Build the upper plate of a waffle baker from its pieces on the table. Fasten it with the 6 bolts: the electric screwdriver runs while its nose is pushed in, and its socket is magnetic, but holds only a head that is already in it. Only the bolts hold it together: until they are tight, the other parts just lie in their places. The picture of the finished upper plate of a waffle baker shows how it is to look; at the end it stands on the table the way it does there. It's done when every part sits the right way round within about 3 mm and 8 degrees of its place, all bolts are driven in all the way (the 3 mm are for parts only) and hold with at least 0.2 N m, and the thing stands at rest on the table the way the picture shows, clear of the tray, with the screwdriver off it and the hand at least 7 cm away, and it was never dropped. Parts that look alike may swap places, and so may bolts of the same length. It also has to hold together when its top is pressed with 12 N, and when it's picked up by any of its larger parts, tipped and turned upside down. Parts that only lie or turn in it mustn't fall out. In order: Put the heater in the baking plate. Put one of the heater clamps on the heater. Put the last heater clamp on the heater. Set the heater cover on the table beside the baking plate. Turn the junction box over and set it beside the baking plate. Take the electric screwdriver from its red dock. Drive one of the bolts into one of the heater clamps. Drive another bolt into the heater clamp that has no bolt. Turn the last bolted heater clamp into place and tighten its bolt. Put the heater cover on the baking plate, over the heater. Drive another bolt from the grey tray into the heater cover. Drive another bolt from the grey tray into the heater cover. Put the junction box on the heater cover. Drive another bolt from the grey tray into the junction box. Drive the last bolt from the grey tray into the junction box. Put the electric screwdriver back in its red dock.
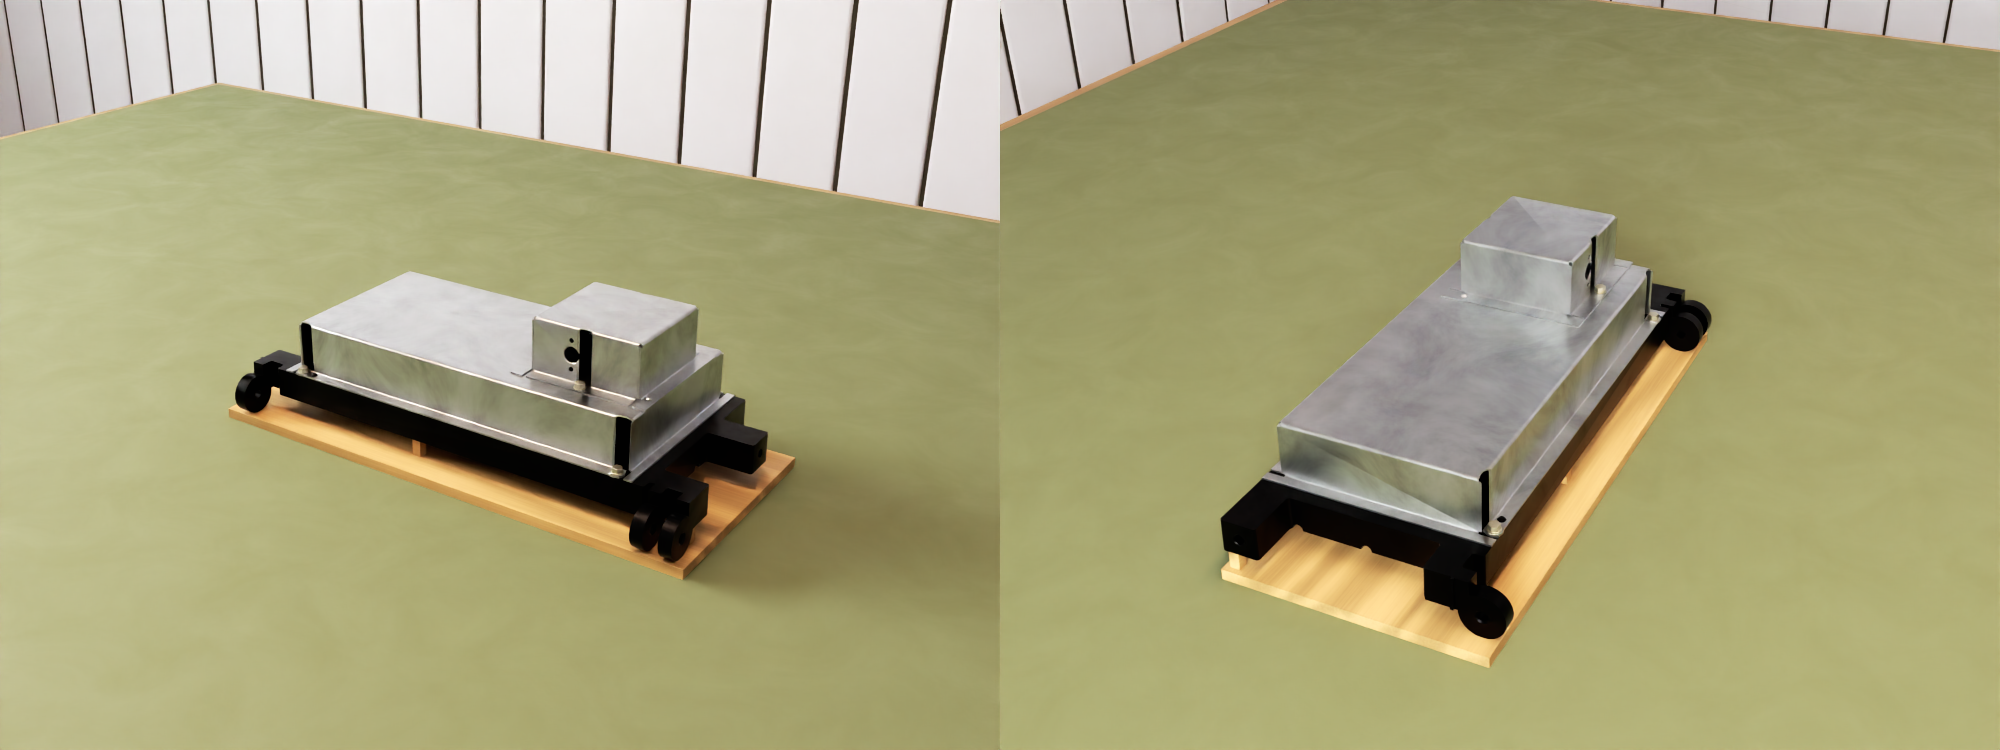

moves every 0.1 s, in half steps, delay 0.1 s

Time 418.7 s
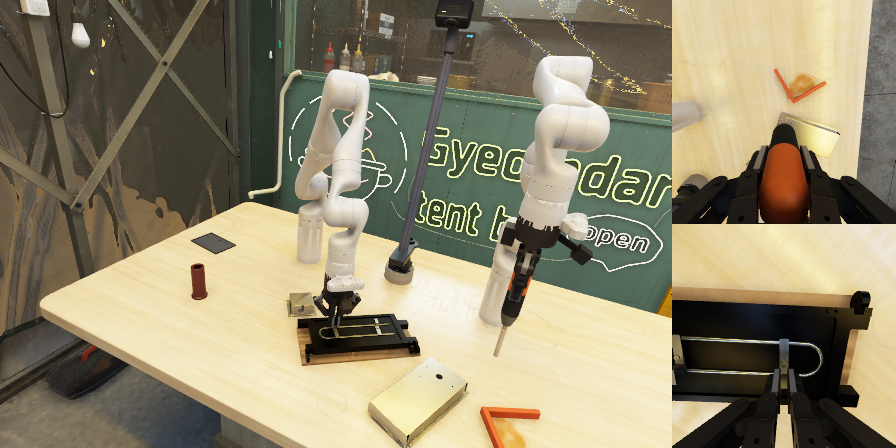C525 R517667457501600501403501476007e511524504 L603602410501600501449501414035e631505481

hold
hold
hold
hold
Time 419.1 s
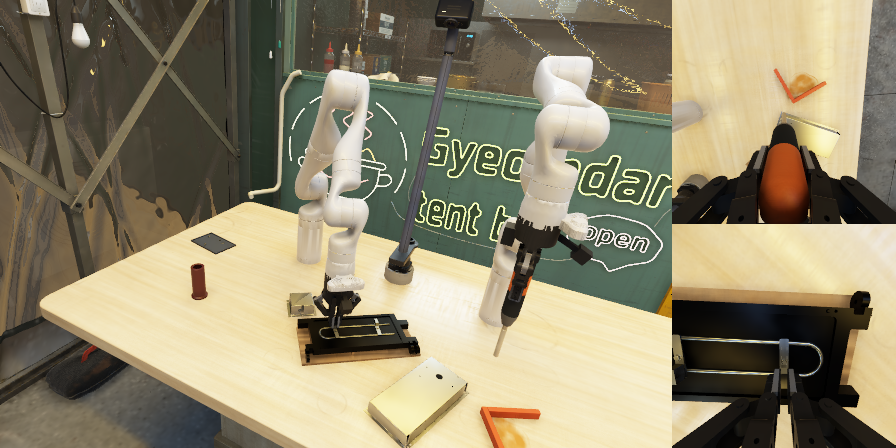C525 R517667457501600501403501476007e511524504 L603602410501600501449501414035e631505481

hold
hold
hold
hold
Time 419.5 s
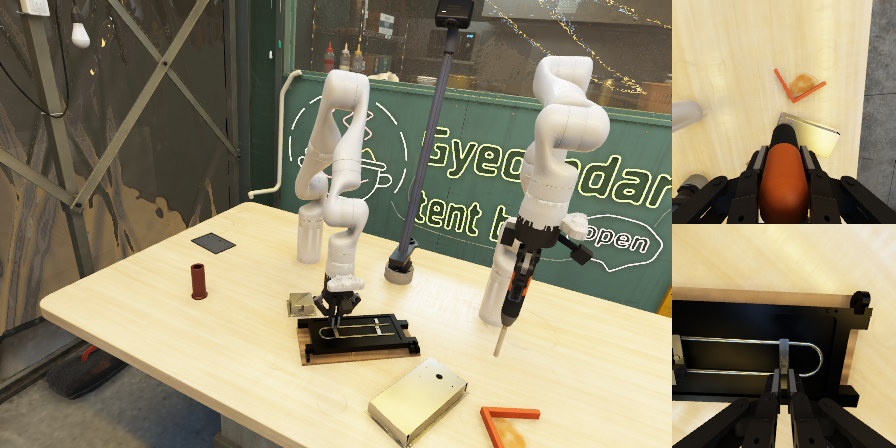C525 R517667457501600501403501476007e511524504 L603602410501600501449501414035e631505481

hold
hold
hold
hold
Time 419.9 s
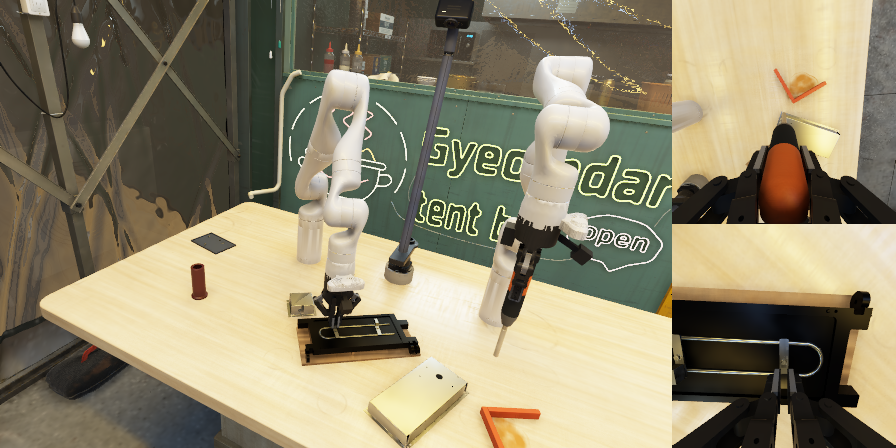C525 R517667457501600501403501476007e511524504 L603602410501600501449501414035e631505481

hold
hold
hold
hold
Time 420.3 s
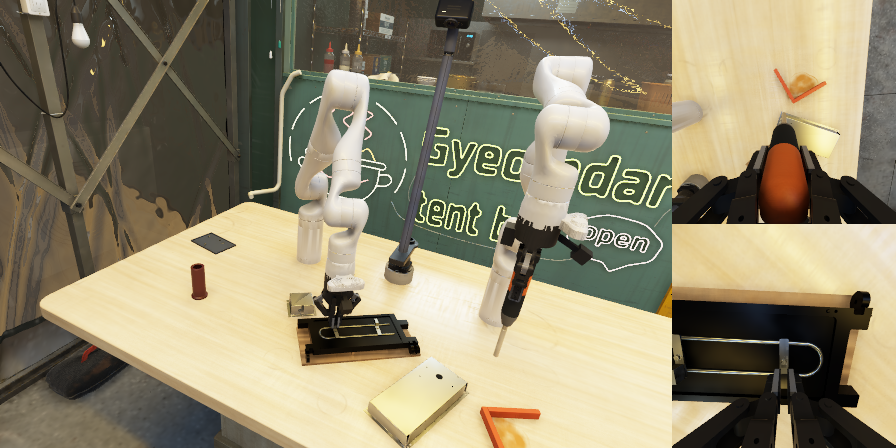C525 R517667457501600501403501476007e511524504 L603602410501600501449501414035e631505481

hold
hold
hold
hold
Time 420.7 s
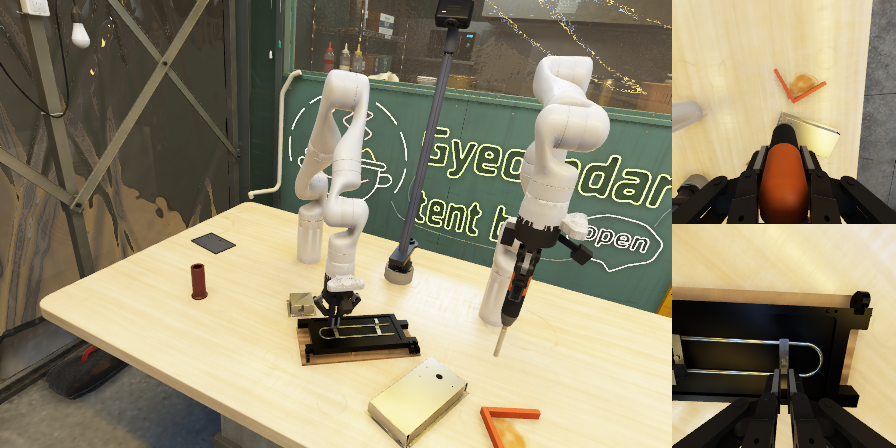C525 R517667457501600501403501476007e511524504 L603602410501600501449501414035e631505481

hold
hold
hold
hold
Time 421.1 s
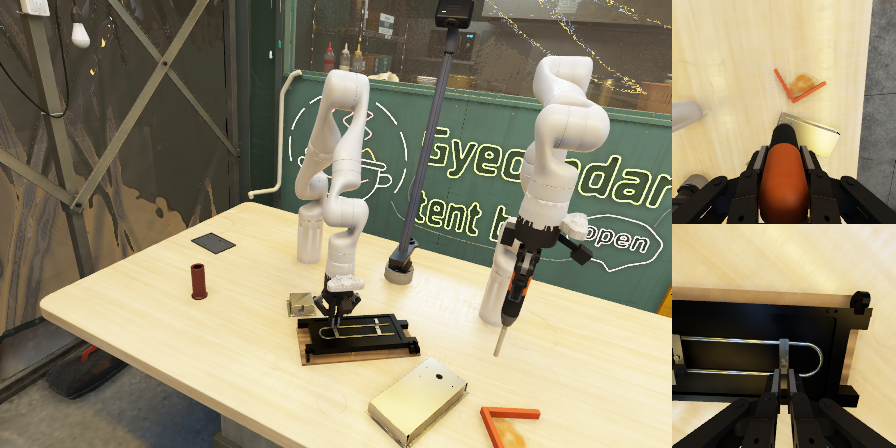C525 R517667457501600501403501476007e511524504 L603602410501600501449501414035e631505481

hold
hold
hold
hold
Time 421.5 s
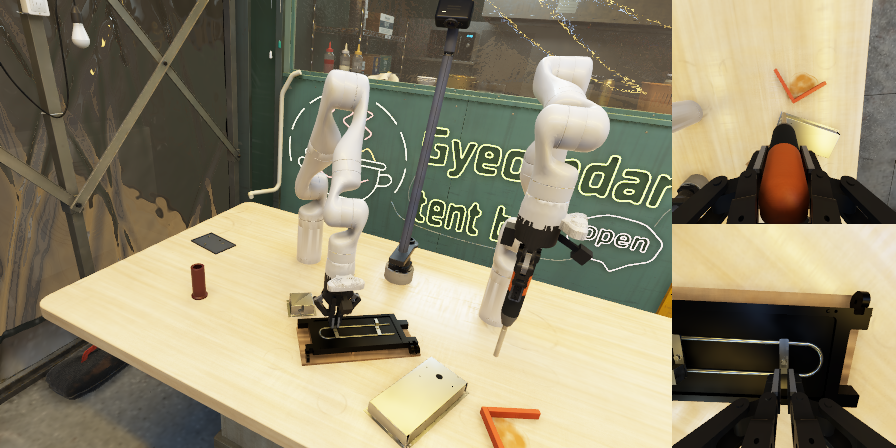C525 R517667457501600501403501476007e511524504 L603602410501600501449501414035e631505481

hold
hold
hold
hold
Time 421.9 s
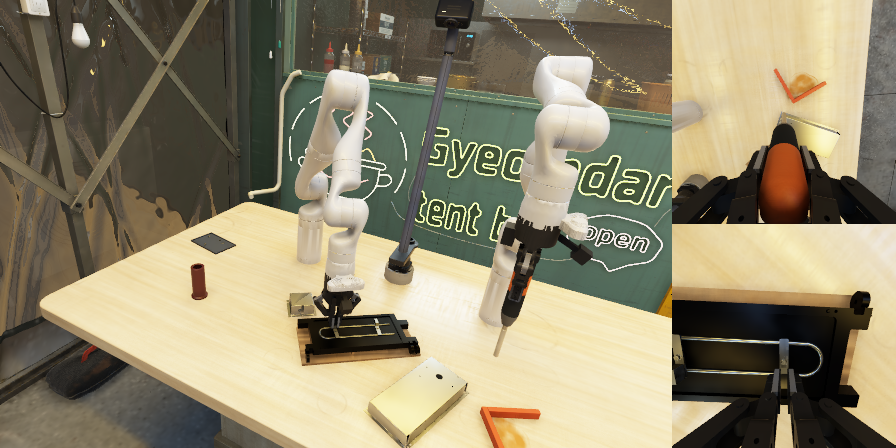C525 R517667457501600501403501476007e511524504 L603602410501600501449501414035e631505481

hold
hold
hold
hold
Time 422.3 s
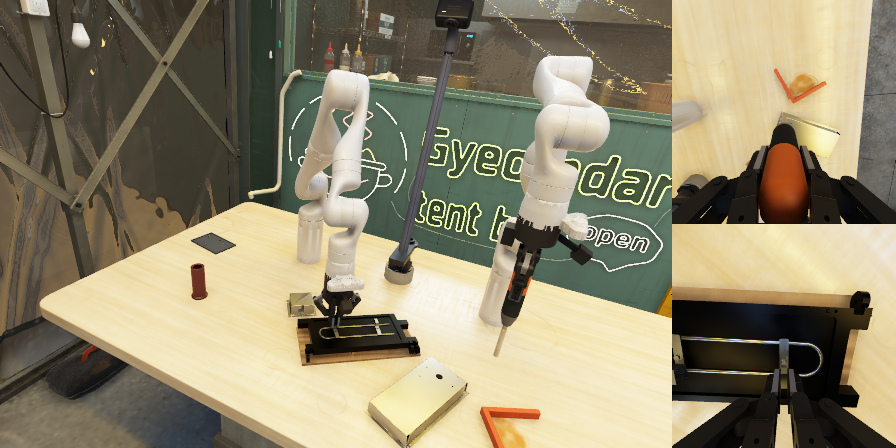C525 R517667457501600501403501476007e511524504 L603602410501600501449501414035e631505481

hold
hold
hold
hold
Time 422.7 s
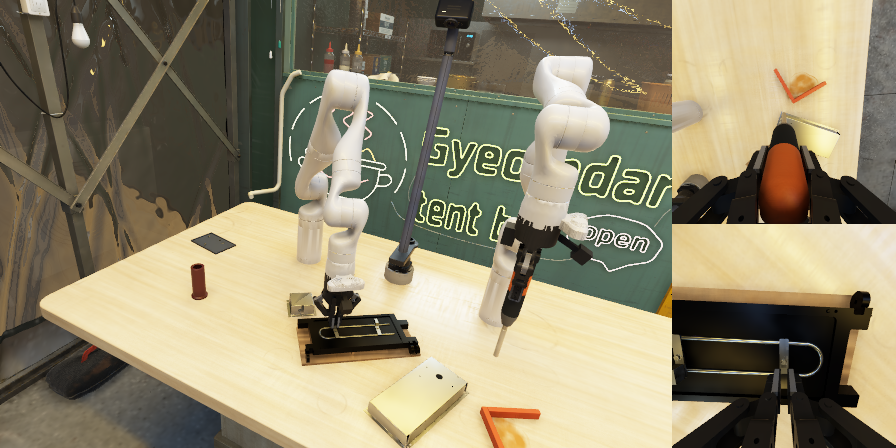C525 R517667457501600501403501476007e511524504 L603602410501600501449501414035e631505481

hold
hold
hold
hold
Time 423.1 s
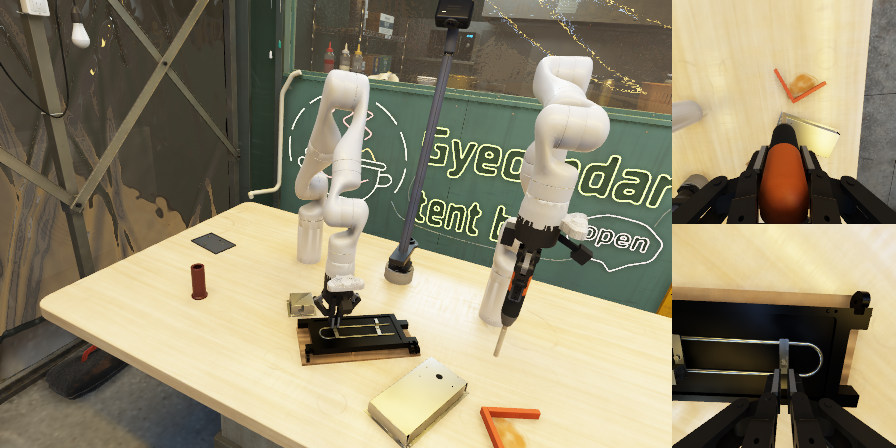C525 R517667457501600501403501476007e511524504 L603602410501600501449501414035e631505481

hold
hold
hold
R500502500500500500515
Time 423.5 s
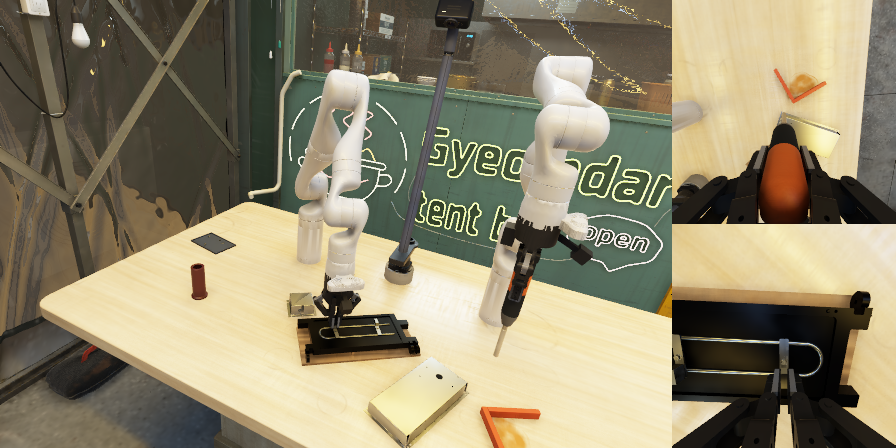C525 R517667457501600501403501476007e511524504 L603602410501600501449501414035e631505481

hold
hold
hold
R500498500 L495498503
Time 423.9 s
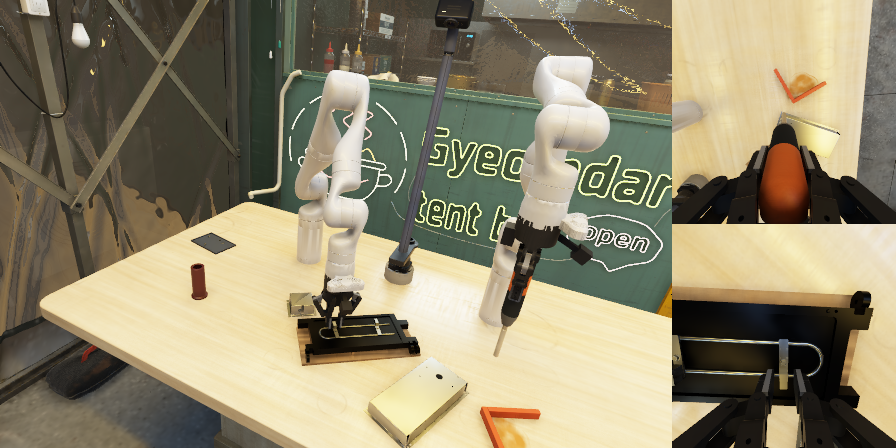C525 R517668457501600501403501476022e511525504 L603602410501600501449501414035e631505481

R502494499 L483500511
R502488499 L465504519
R500478500 L446508526
R496468502 L427512534
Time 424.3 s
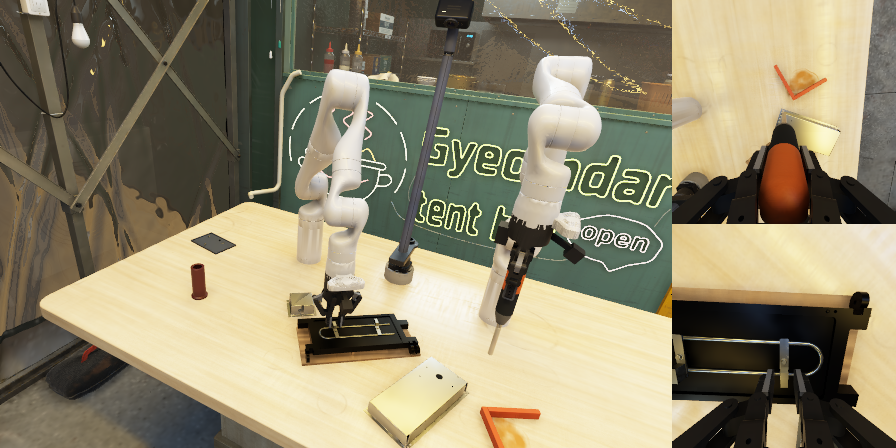C525 R517667457501600501403501476022e511524504 L600602412501600501449501414035e630505482

R490456503 L414516543
R477448508 L406516545
R456446516e479470545 L404514546
R434450525 L407514547
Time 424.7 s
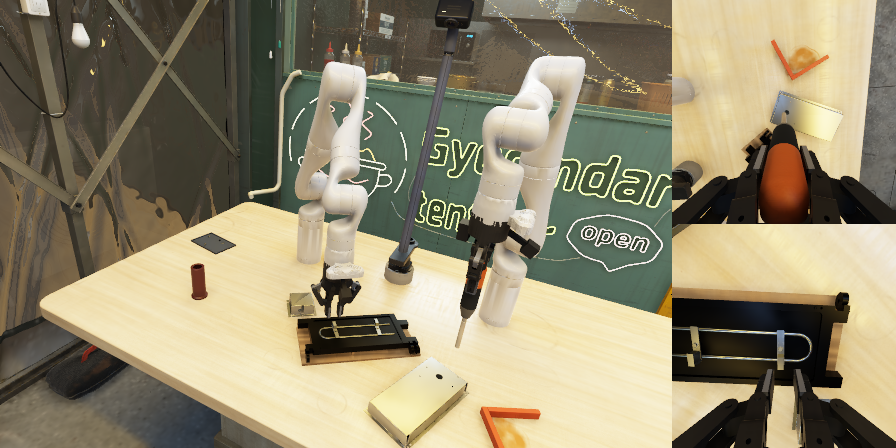C525 R514658458501600501403501476022e508519511 L582606420501600501449501414035e626506481

R415456531 L408514548e456508503
R401460536 L406514549
R398464542 L406518549
R394466544 L405522547
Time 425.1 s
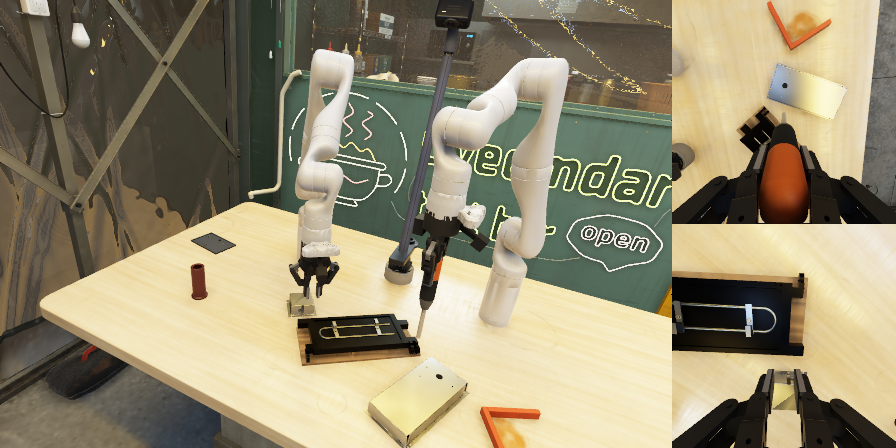C525 R500649463501600501403501476022e500513521 L565609429501600501449501414035e617508481

R394466547 L404520546
R397466545 L404516546
R401468540 L405516547
R406470536 L409516546
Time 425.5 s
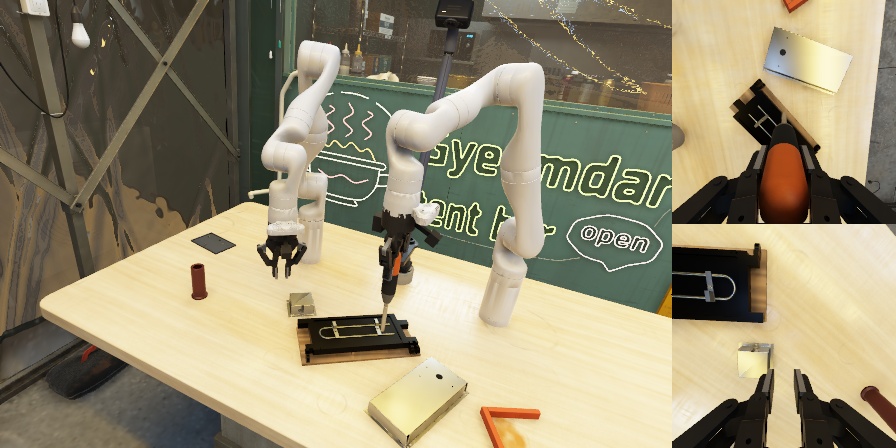C525 R476641473501600500403501476022e491509531 L543614440501600501449501414035e604512481

R415470531 L412514544
R431476527 L422516541
R449484520 L436524533
R469490510 L455530521
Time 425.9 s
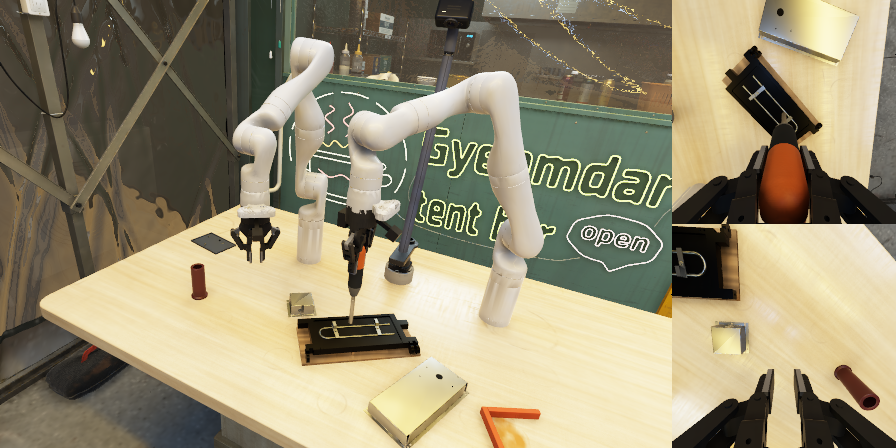C525 R458635480501600500403501476022e486508536 L524617449501600501449501414035e591517482

R487494505 L474528511
L489522506
L498518501
L500508500
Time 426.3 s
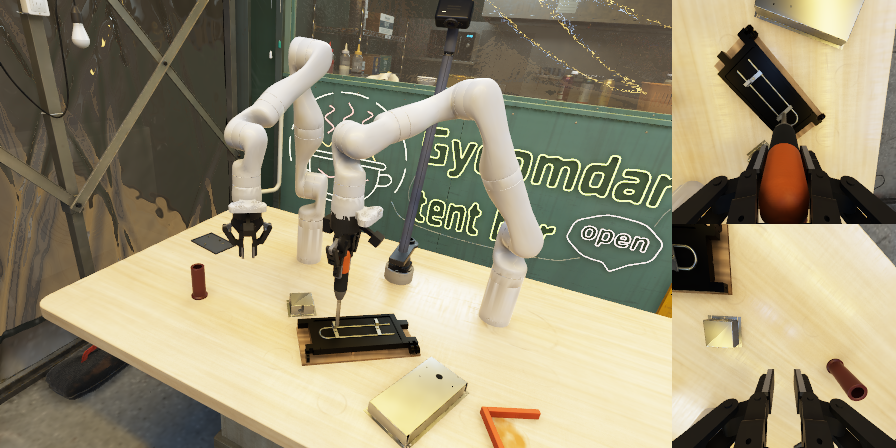C525 R454633482501600501403501476022e485508537 L518623452501600501449501414035e584521482

L502502499
hold
hold
hold
hold
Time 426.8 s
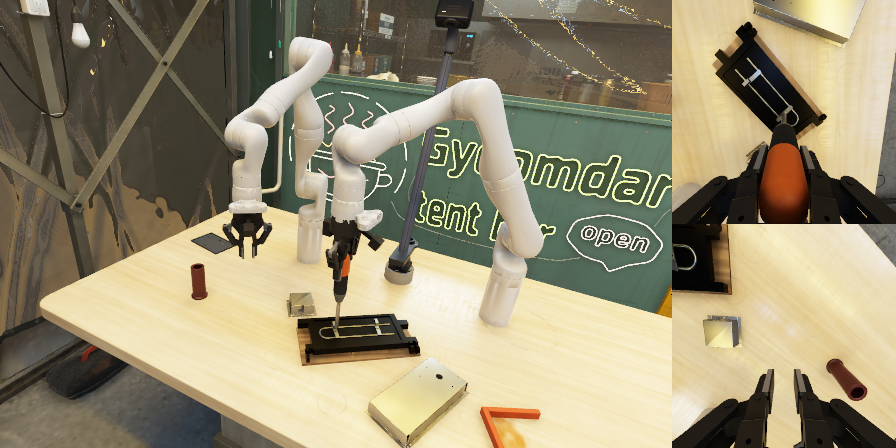C525 R454633482501600501403501476022e485508537 L518625453501600501449501414035e584521482

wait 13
L498500501
L498502501
L497504499
L499502498
hold
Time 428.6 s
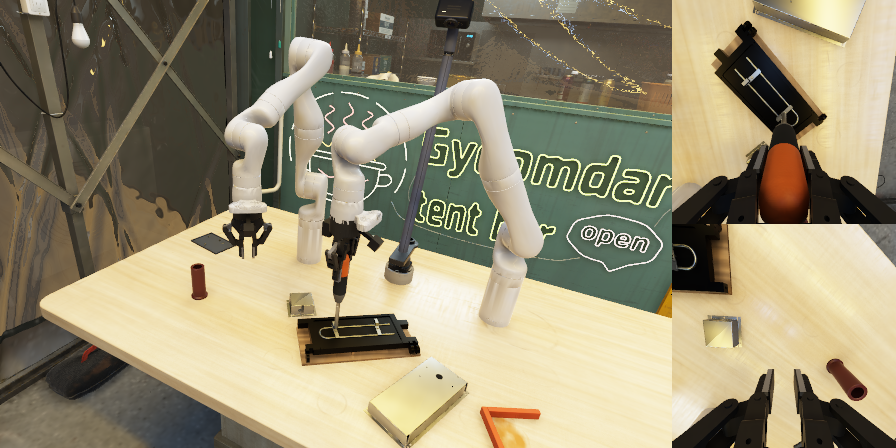C525 R454633482501600501403501476022e485508537 L517626453501600501449501414035e584521482

L500500500
hold
hold
hold
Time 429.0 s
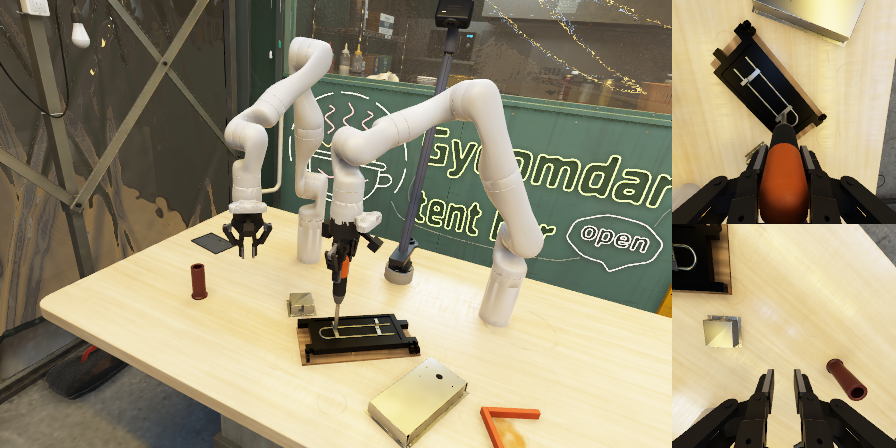C525 R454633482501600501403501476022e485508537 L517626452501600501449501414035e584522482

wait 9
L500500500
L499504498
L499506498
L500504500
L500502500
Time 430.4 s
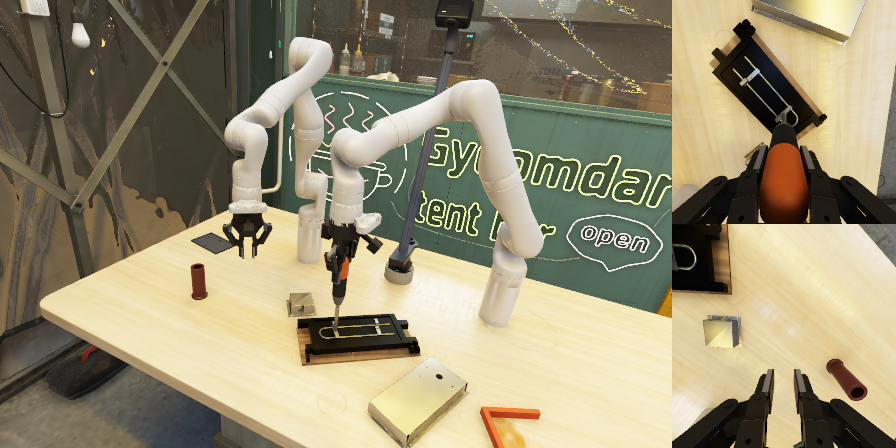C525 R454633482501600501403501476022e485508537 L517627452501600501449501414035e583522482

L500506500
L498508501
L500498500
hold
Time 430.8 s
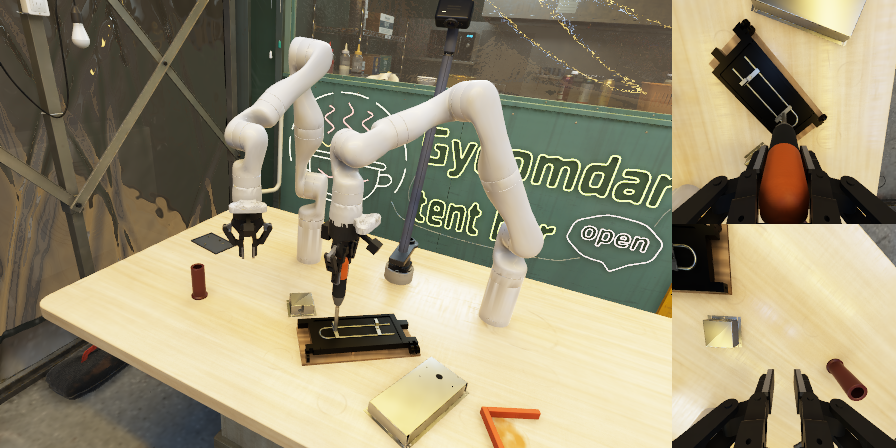C525 R454633482501600501403501476022e485508537 L517627452501600501449501414035e583522482

hold
hold
hold
hold
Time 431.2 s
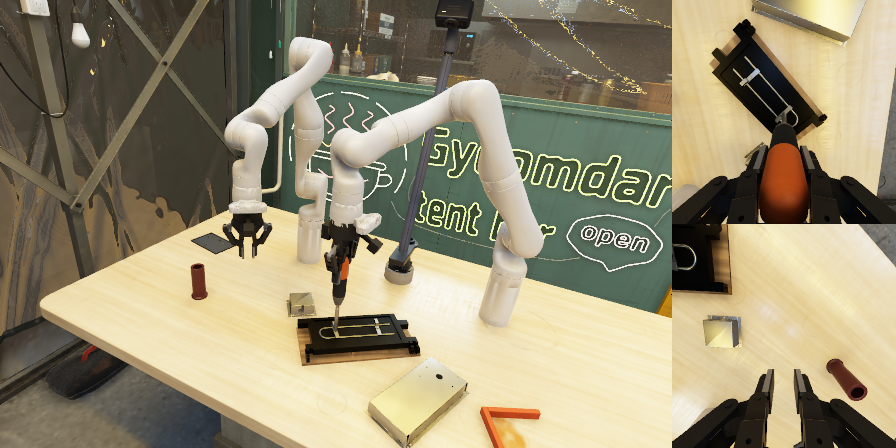C525 R454633482501600501403501476022e485508537 L517627452501600501449501414035e583522482

hold
hold
hold
hold
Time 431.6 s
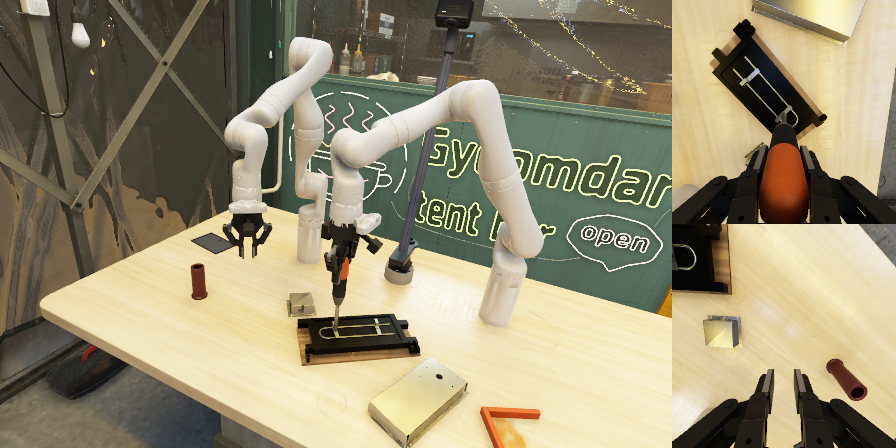C525 R454633482501600501403501476022e485508537 L517627452501600501449501414035e583522482

hold
hold
hold
L501500502
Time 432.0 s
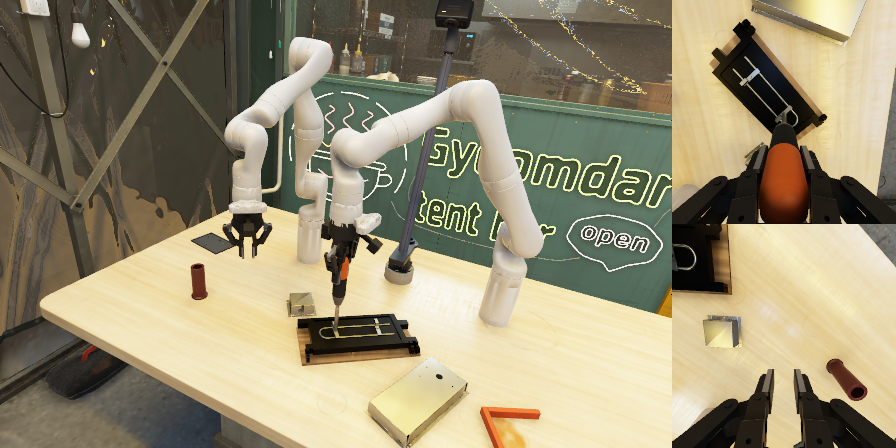C525 R454633482501600501403501476022e485508537 L517627452501600501449501414035e583522482

L501504502
L501508502
L501510502
L503512501
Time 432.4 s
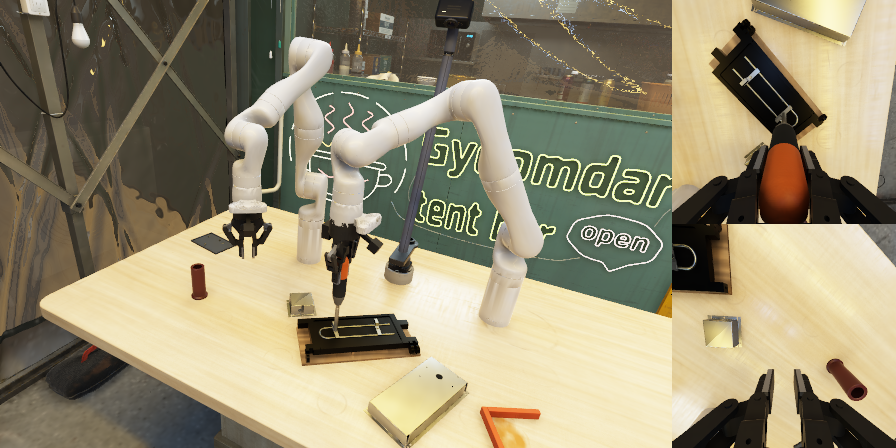C525 R454633482501600501403501476022e485508537 L517627452501600501449501414035e583522482

L504512503
L503512501500500500500
L503514501
L503510501
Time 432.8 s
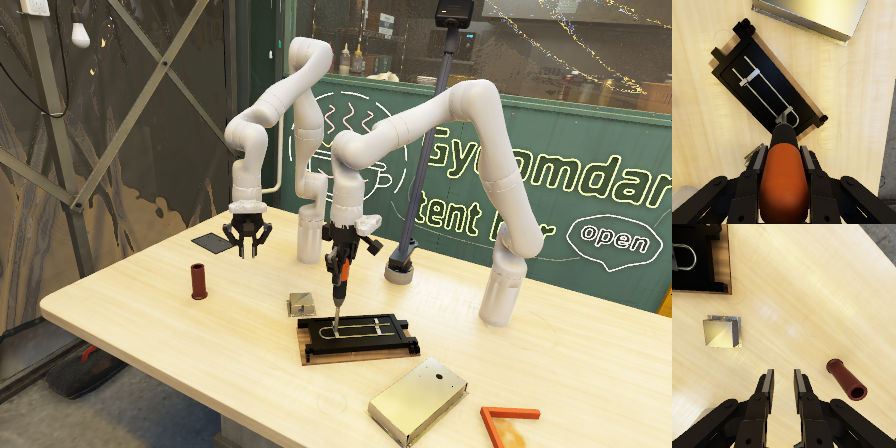C525 R454633482501600501403501476022e485508537 L518629453501600500449501414035e583522482

L503514501
hold
L503514501
hold
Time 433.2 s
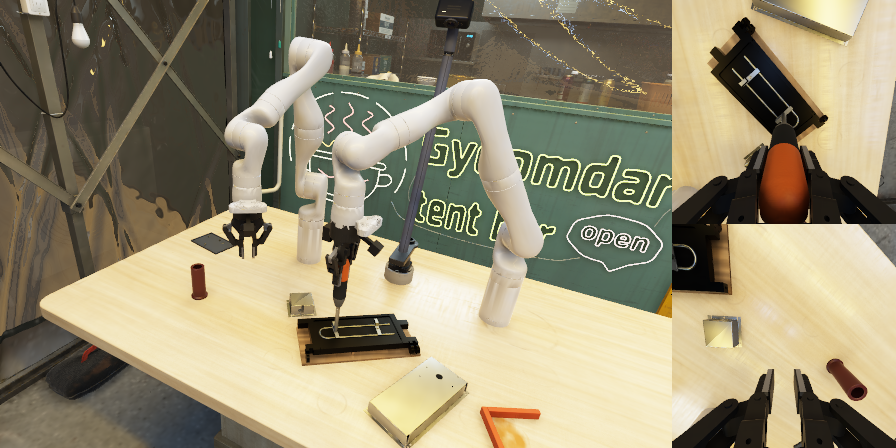C525 R454633482501600501403501476022e485508537 L518629453500600500449501414035e584522482

L503514501
L503516501
hold
hold
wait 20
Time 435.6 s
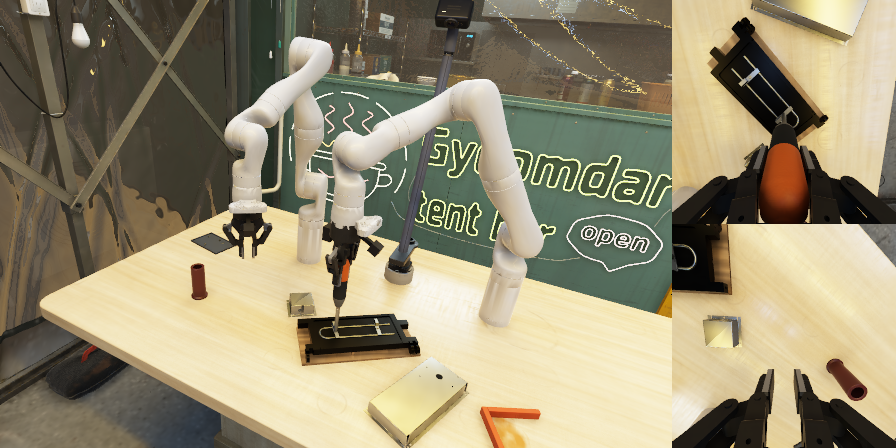C525 R454633482501600501403501476022e485508537 L518629453500600500449500414035e584522482

hold
hold
hold
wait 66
R505502497
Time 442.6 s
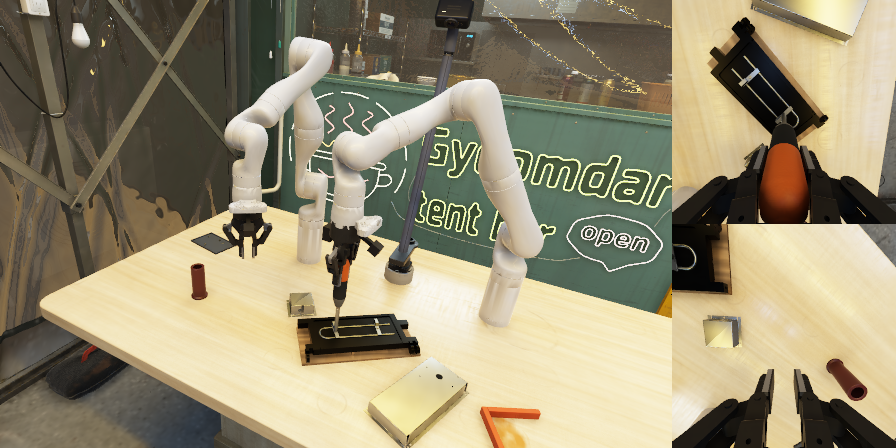C525 R454633482501600501403501476022e485508537 L518629453500600500449500414035e584521482

R519504490499498498500 L503512501
R540508481496496497500 L501506502
R559512474495494496500 L503496501
R575516467493492495504 L506486499
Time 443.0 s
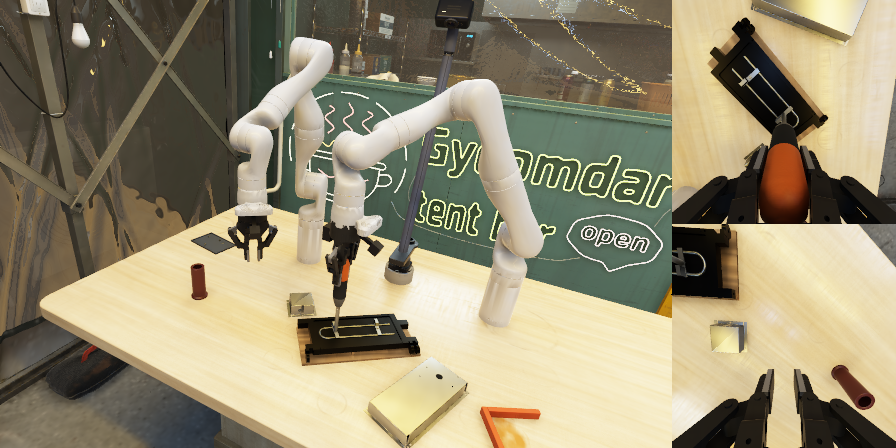C525 R460635479502600499403502474022e486508537 L518628453500600500449500414035e584521482

R589518458493490495500 L512476493
R598520455493490495500 L524462485
R605522454492490493500 L540458472
R604522457490488494504 L558464460
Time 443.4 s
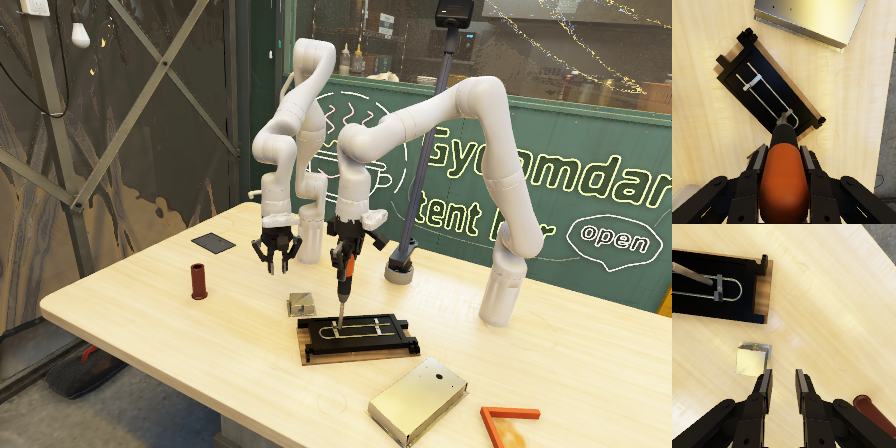C525 R479638470506600495406504467026e488508534 L521623451501600501449501414035e587520482

R604520457490488494500 L573470450
R604520457490490494500 L582474446
R601520456489490492500 L589478442
R601518456489490492504 L594476437
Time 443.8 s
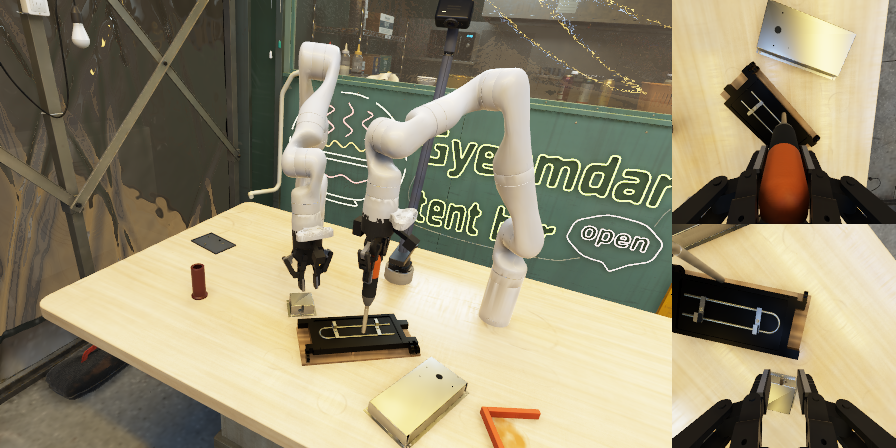C525 R501643461511599489409506460030e492510529 L537618440500600501449501414035e597514480

R602518458488490495500 L595476436
R604518457488490495500e537516467 L594478437
R602518453488488495500 L594478437
R600518450488488495500 L594476437
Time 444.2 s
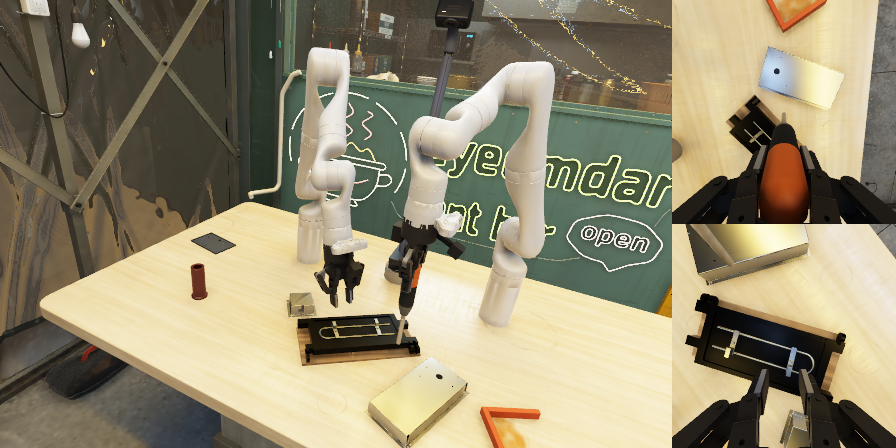C525 R522647452516597483412506452034e498513522 L557613427500600501449501414035e609510478

R603518451490490494500 L594476442
R603518451490490494507 L592478443
R605520451488490495500 L590480444
R606520453488490495500 L588480440
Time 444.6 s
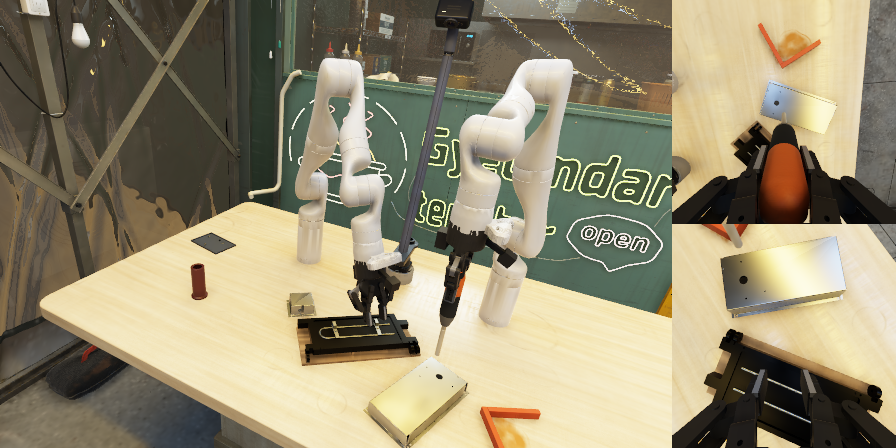C525 R544651442521595478417506445041e506518513 L576609415500600501449501414035e618508477

R603518455488490495500 L588480440
R600516454488490495500 L588480440
R601518456486490496500 L591478441
R594518460487490498500 L587478443
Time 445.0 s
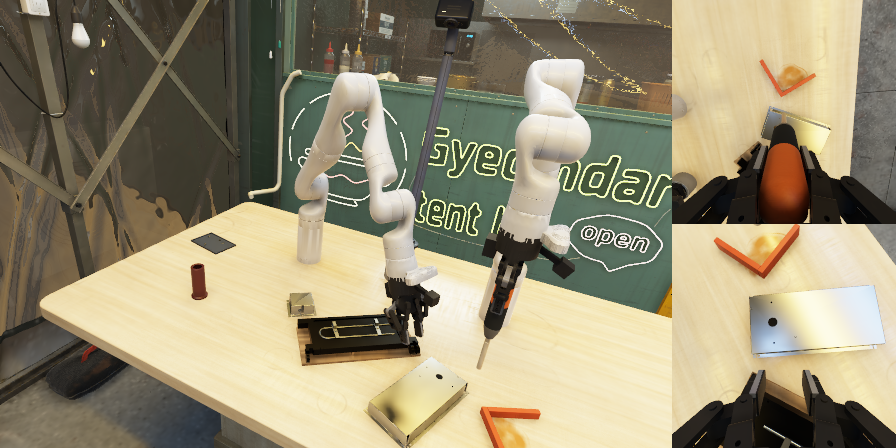C525 R563655434525593473420504440041e517525506 L593606404500600501449501414035e622507474

R584516463489492497500 L582482450
R566514467491494496500 L566486458
R549512477494496497500 L548488470
R529508487495496498500 L526492482
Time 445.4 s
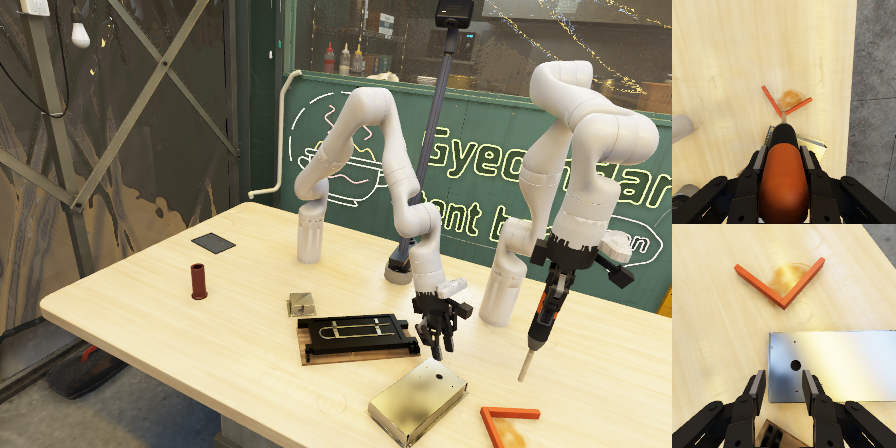C525 R582659426529590468424501435041e527532501 L611602393500600501449501414035e624508469

R512504493497498499500 L511496492
hold
hold
hold
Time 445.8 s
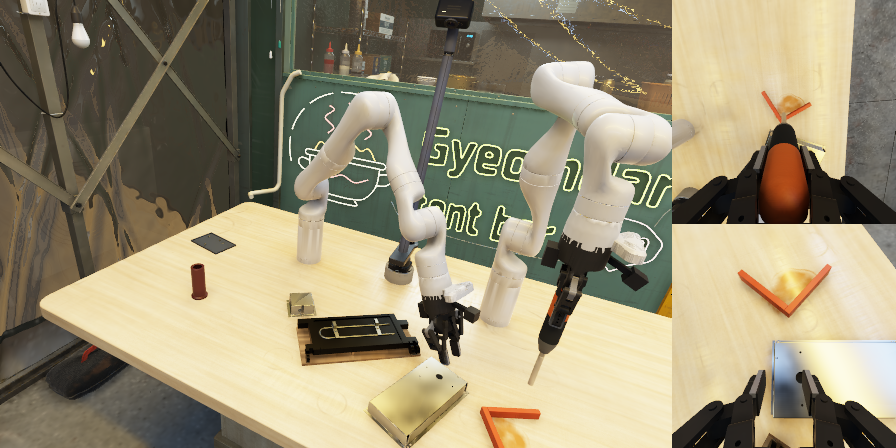C525 R585659425530590467425501434041e529534499 L614601391500600501449501414035e624508468

R500498500
hold
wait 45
R500502500
R500508500
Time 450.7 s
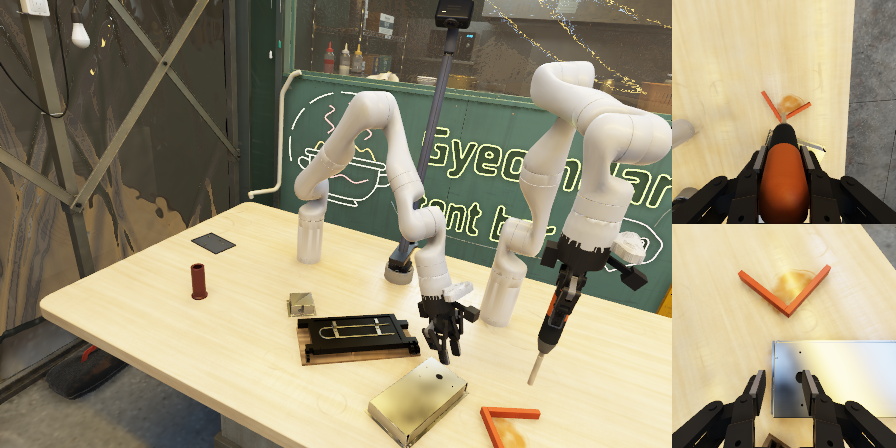C525 R585659425530589467425501434041e529534500 L613601391501600501449501414035e624508468

R498516501
R498524501
R500528500
R502530499
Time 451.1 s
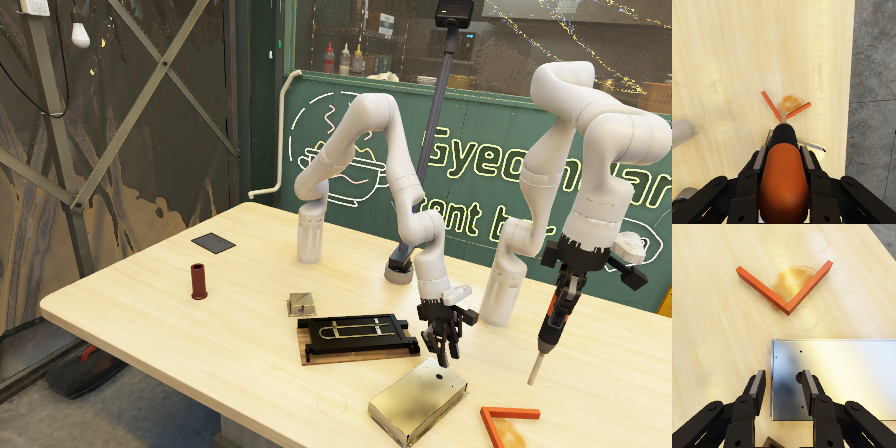C525 R585662425530589467425501434041e529535498 L613601391501600501449501414035e624508468

R499528498
R499520498
R499510498
R500506500
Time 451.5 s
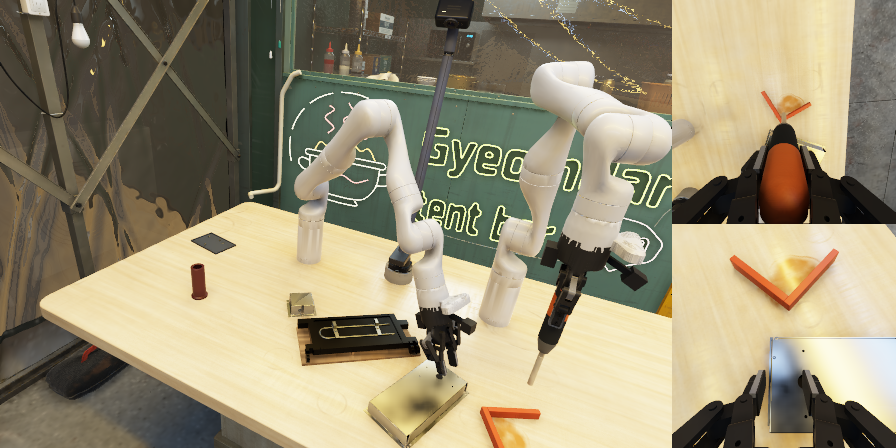C525 R585668424530589467425501434041e530538495 L613601391501600501449501414035e624508468

hold
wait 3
R500500500
R500504500
R498506501
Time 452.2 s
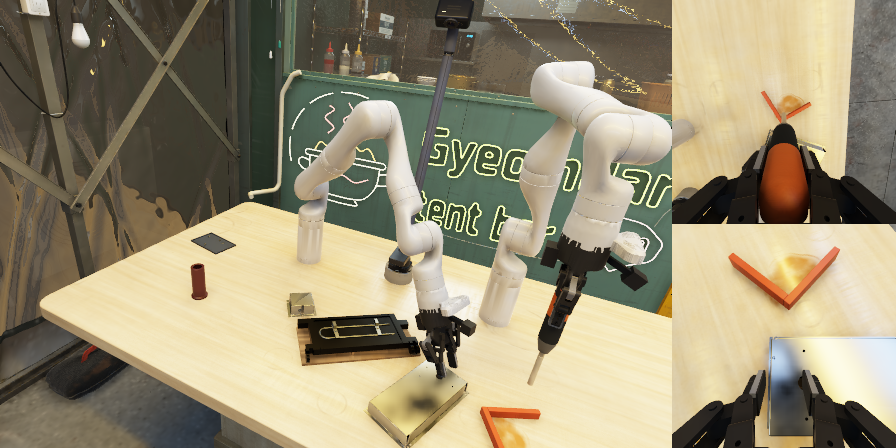C525 R585668424530589467425501434041e530539495 L613601391501600501449501414035e624508468

R498508501
R500506500
R499508498
R497510499
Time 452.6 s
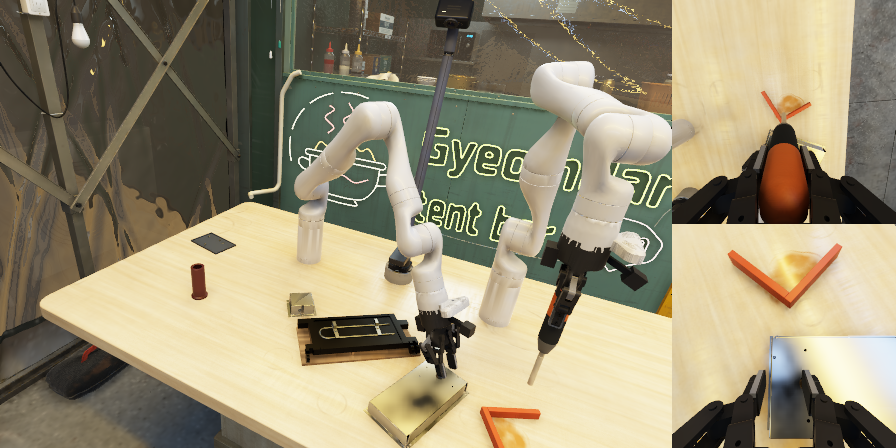C525 R585670425530589467425501434040e531539494 L613601391501600501449501414035e624508468

R497510499
R500500500
hold
hold
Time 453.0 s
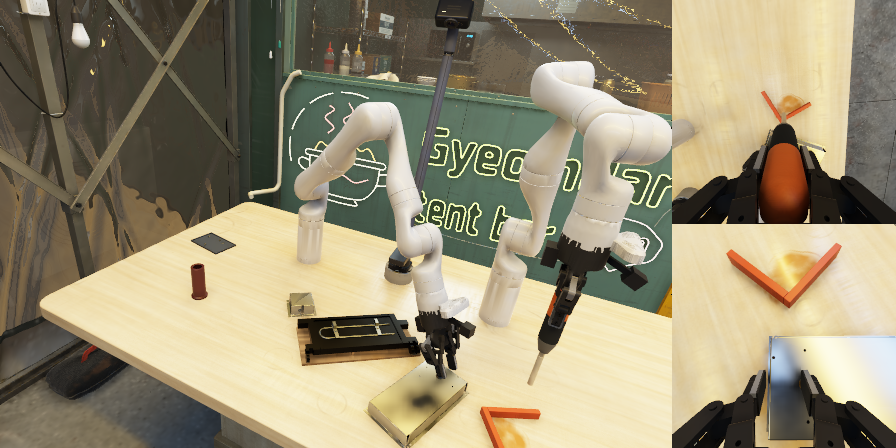C525 R585670425530589467425501434040e531540494 L613601391501600501449501414035e624508468

hold
hold
hold
hold
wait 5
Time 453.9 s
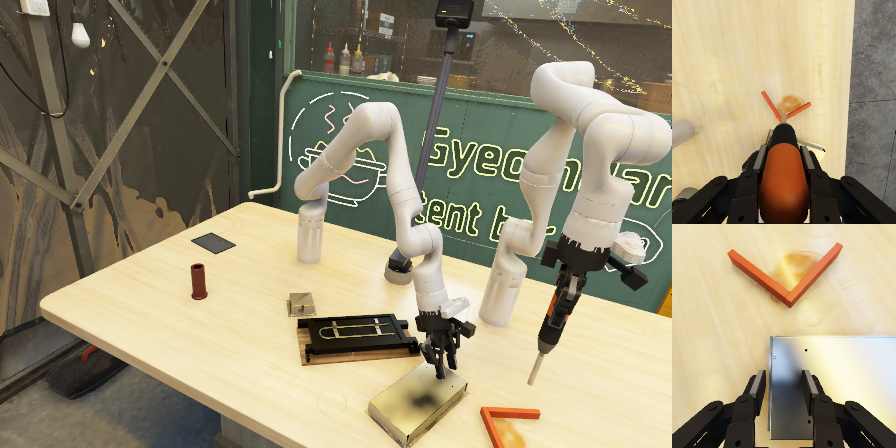C525 R585670425530589467425501434040e531540494 L613601391501600501449501414035e624508468

hold
R497500499500500500460
hold
hold
R502500504500500500500
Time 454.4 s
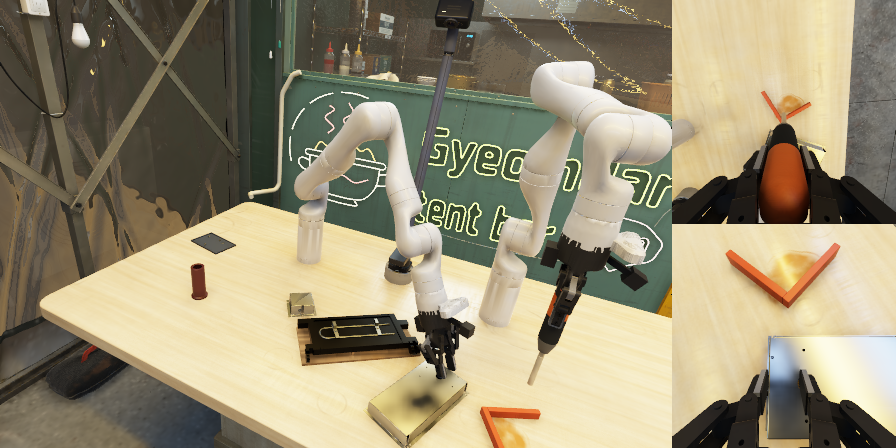C525 R584670424530589467425501434034e530540494 L613601391501600501449501414035e624508468

R504500503
hold
hold
hold
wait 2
